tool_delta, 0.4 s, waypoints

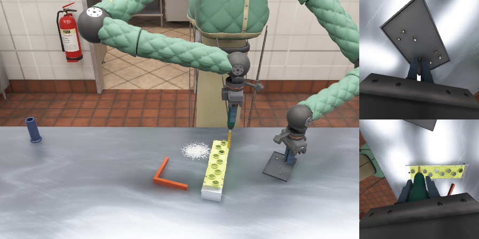R 195 673 1014, 1 100 -1, -1 -1 -100, 34. L 430 859 976, 0 100 0, -25 0 97, 10. Base. Camera 877, 0 56 83, 100 0 0

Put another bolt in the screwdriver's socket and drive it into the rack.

R502500502500500500466 L501499503501500500490 B500500500
